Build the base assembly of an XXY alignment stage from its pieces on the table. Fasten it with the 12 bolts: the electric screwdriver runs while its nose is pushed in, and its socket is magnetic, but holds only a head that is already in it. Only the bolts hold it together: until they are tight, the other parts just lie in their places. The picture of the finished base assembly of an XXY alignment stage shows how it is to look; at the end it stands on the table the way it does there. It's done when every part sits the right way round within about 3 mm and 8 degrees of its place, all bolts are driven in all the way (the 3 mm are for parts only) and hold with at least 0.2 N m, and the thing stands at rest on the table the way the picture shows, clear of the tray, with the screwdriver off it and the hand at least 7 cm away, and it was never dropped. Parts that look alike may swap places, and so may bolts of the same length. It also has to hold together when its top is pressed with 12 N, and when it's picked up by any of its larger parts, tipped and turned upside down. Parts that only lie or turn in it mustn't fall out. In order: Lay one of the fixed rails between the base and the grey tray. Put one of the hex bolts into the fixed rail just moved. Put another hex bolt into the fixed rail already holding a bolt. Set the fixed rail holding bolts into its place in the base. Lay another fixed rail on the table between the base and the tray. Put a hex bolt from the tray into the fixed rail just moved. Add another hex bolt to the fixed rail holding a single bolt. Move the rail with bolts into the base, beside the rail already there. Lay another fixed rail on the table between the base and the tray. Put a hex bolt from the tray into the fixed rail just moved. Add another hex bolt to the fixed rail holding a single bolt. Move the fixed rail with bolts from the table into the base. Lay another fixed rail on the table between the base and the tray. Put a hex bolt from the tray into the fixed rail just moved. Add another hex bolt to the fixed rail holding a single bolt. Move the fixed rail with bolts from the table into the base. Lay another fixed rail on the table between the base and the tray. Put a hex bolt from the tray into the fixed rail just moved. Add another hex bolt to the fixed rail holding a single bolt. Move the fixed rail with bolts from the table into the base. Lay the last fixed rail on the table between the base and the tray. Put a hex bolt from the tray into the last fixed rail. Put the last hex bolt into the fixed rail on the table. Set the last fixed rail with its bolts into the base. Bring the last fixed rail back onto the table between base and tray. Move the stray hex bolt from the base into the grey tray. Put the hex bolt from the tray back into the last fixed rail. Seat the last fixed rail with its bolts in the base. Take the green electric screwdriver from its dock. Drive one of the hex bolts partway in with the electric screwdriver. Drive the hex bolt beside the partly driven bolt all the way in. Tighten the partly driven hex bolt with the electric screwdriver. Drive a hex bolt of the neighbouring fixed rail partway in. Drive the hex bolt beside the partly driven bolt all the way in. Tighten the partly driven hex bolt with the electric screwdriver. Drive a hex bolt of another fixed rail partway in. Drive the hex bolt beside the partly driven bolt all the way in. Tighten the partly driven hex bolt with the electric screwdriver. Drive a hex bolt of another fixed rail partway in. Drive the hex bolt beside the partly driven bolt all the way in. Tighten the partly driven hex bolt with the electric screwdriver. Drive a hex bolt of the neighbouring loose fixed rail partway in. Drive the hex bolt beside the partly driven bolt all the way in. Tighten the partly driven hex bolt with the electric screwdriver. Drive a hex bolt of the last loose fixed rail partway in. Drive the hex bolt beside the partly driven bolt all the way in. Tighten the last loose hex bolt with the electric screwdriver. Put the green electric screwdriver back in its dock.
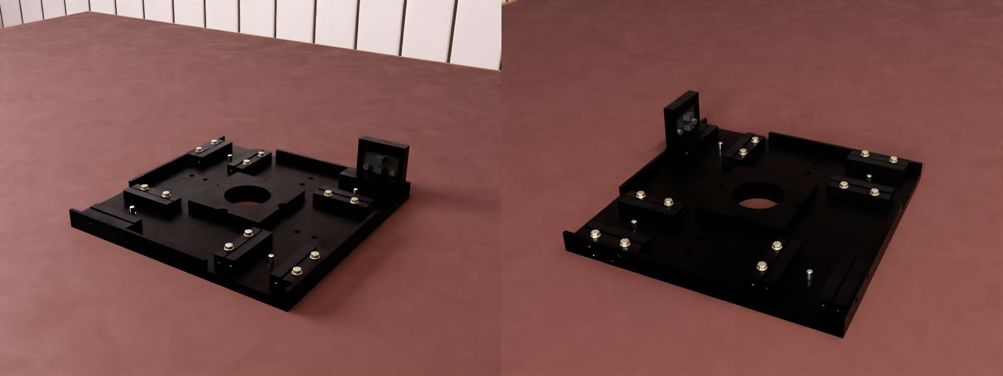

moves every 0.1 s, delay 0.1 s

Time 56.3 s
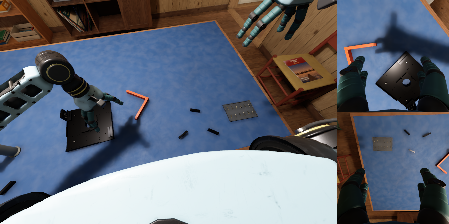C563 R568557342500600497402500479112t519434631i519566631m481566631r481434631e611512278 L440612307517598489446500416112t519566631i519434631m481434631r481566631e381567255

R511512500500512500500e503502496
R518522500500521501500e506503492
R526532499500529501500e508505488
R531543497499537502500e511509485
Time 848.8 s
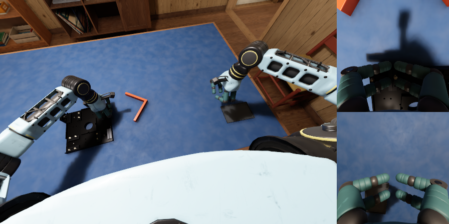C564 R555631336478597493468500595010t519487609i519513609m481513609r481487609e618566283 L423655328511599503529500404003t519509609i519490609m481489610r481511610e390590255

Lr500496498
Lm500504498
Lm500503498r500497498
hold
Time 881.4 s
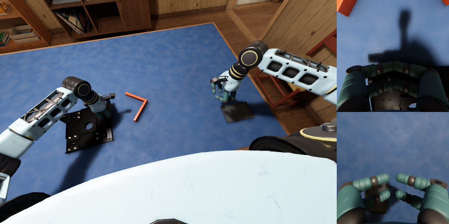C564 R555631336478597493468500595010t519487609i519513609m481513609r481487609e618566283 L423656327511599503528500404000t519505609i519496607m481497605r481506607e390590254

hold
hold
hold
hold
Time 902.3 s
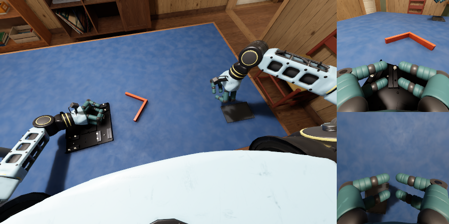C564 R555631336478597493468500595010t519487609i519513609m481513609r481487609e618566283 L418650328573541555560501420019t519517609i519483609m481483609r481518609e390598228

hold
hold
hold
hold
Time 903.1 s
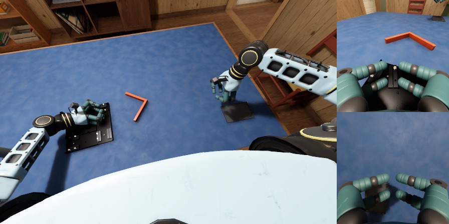C564 R555631336478597493468500595010t519487609i519513609m481513609r481487609e618566283 L418650328573541555560501420019t519517609i519483609m481483609r481518609e390598228

hold
hold
hold
hold
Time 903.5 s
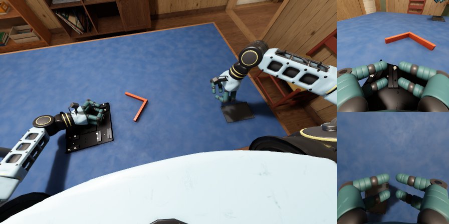C564 R555631336478597493468500595010t519487609i519513609m481513609r481487609e618566283 L418650328573541555560501420019t519517609i519483609m481483609r481518609e390598228

hold
hold
hold
hold
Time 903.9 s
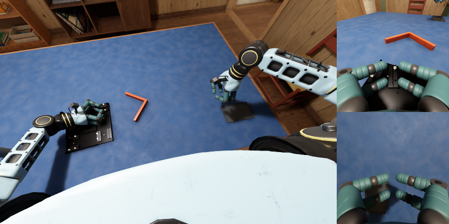C564 R555631336478597493468500595010t519487609i519513609m481513609r481487609e618566283 L418650328573541555560501420019t519517609i519483609m481483609r481518609e390598228

hold
hold
hold
hold
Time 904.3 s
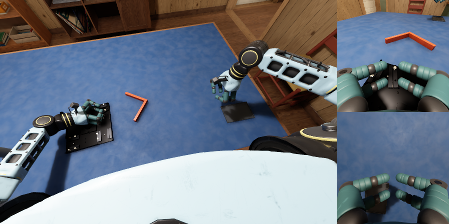C564 R555631336478597493468500595010t519487609i519513609m481513609r481487609e618566283 L418650328573541555560501420019t519517609i519483609m481483609r481518609e390598228

hold
hold
hold
hold
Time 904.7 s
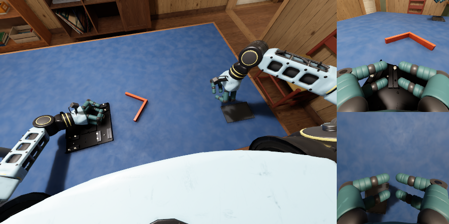C564 R555631336478597493468500595010t519487609i519513609m481513609r481487609e618566283 L418650328573541555560501420019t519517609i519483609m481483609r481518609e390598228

hold
hold
hold
hold
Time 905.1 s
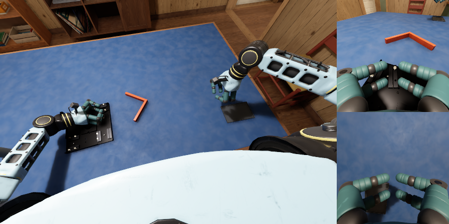C564 R555631336478597493468500595010t519487609i519513609m481513609r481487609e618566283 L418650328573541555560501420019t519517609i519483609m481483609r481518609e390598228

hold
hold
hold
hold
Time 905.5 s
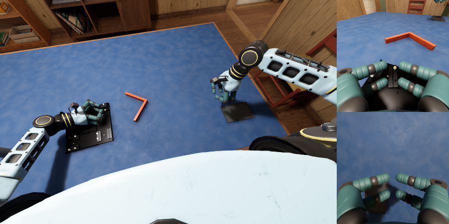C564 R555631336478597493468500595010t519487609i519513609m481513609r481487609e618566283 L418650328573541555560501420019t519517609i519483609m481483609r481518609e390598228

hold
hold
hold
hold
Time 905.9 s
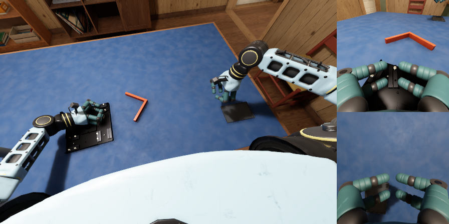C564 R555631336478597493468500595010t519487609i519513609m481513609r481487609e618566283 L418650328573541555560501420019t519517609i519483609m481483609r481518609e390598228

hold
hold
Lt500495500i500505500m500505500r500495500
Lt500498499i500503498m500503498r500497498
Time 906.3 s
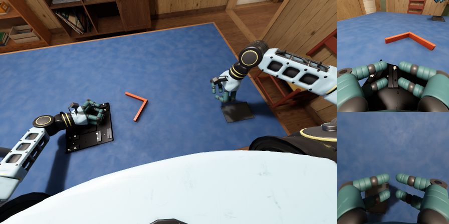C564 R555631336478597493468500595010t519487609i519513609m481513609r481487609e618566283 L418650328573541555560501420017t519516609i519483609m481483609r481517609e390598228

Li500504497m500504497r500495497
Lt500498498i500505497m500505497r500494496
Lt500497499m500505498r500494498
Lt500497499i500504499m500505499r500495498
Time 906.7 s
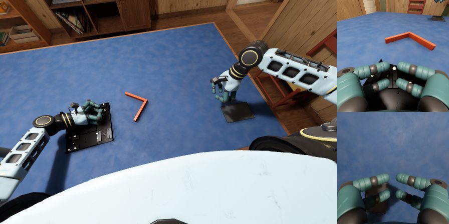C564 R555631336478597493468500595010t519487609i519513609m481513609r481487609e618566283 L418650328573541555560501420008t519513607i519489606m481487607r481513607e390598228

Lt500497499i500503499m500505498r500495498
Lt500497499i500504499m500506498r500494498
Lt500497499m500506497r500494497
Lt500502503i500496504m500499502r500501502
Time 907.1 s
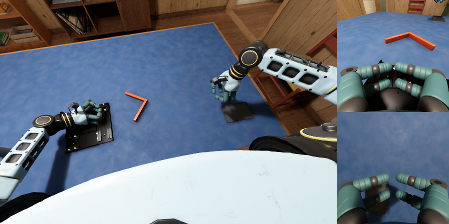C564 R555631337478597493468500595010t519487609i519513609m481513609r481487609e618566283 L418650328573541555560501420001t519510606i519493605m481488607r481512607e390598228

Li500495504
Lm500499502r500501502
hold
hold
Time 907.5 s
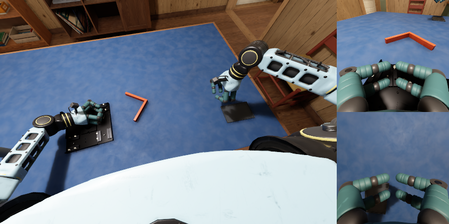C564 R555631336478597493468500595010t519487609i519513609m481513609r481487609e618566283 L418650328573541555560501420008t519512609i519488609m481487609r481514609e390598228

Lr500498500
Lm500501500
hold
hold
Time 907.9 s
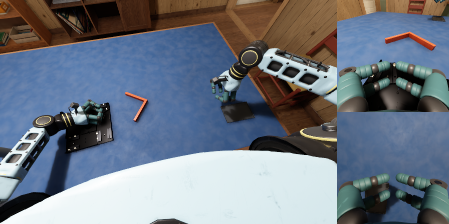C564 R555631337478597493468500595010t519487609i519513609m481513609r481487609e618566283 L418650328573541555560501420008t519512609i519488609m481487609r481514610e390598228

hold
hold
hold
hold
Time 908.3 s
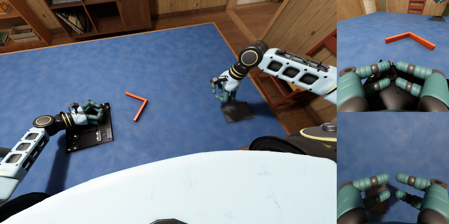C564 R555631336478597493468500595010t519487609i519513609m481513609r481487609e618566283 L418650328573541555560501420008t519512609i519488609m481487609r481513609e390598228

hold
Lt500495500i500505500m500505500r500495500
Lr500499500
Lt500495500i500505500m500501500
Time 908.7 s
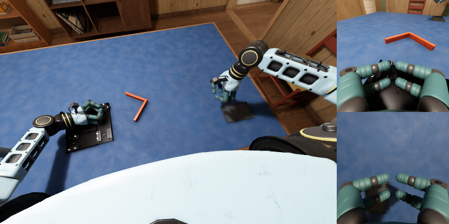C564 R555631336478597493468500595010t519487609i519513609m481513609r481487609e618566283 L418650328573541555560501420002t519509609i519491609m481489610r481512610e390598228

Lt500495500i500505500m500499499
Lt500498498i500502498m500504497r500495497
Lt500497496i500506495m500508495r500491495
L500500499t500495495i500509493m500512493r500488493
